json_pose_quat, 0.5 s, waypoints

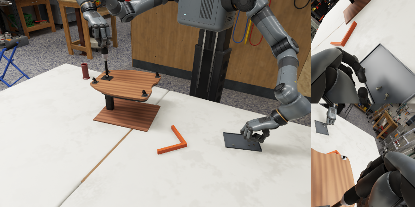R 645 -140 1113, 4 8 -100, 19 98 9, 16, tips 10 30 122, 25 66 124, 6 60 123, -14 43 57. L 420 500 800, 9 3 -100, -49 87 -2, 0, tips 18 -34 107, 25 -58 108, 6 -44 75, -13 -40 67. Base. Camera 1197 638 1406, -64 -55 -54, -66 75 2
{"right": {"position": [0.645, -0.140, 1.113], "rotation": [0.017, 0.095, 0.994, 0.042], "gripper": 0.016, "thumb": [0.010, 0.030, 0.122], "index": [0.025, 0.066, 0.124], "middle": [0.006, 0.060, 0.123], "ring": [-0.014, 0.043, 0.057]}, "left": {"position": [0.420, 0.500, 0.800], "rotation": [0.045, -0.253, 0.967, 0.003], "gripper": 0.000, "thumb": [0.018, -0.034, 0.107], "index": [0.025, -0.058, 0.108], "middle": [0.006, -0.044, 0.075], "ring": [-0.013, -0.040, 0.067]}, "base": [0.000, 0.000, 0.000]}

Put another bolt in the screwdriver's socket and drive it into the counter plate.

{"right": {"position": [0.648, -0.137, 1.103], "rotation": [0.015, 0.095, 0.994, 0.046], "gripper": 0.001, "thumb": [0.018, 0.062, 0.109], "index": [0.023, 0.046, 0.116], "middle": [0.006, 0.048, 0.117], "ring": [-0.013, 0.042, 0.057]}, "left": {"position": [0.420, 0.501, 0.800]}}
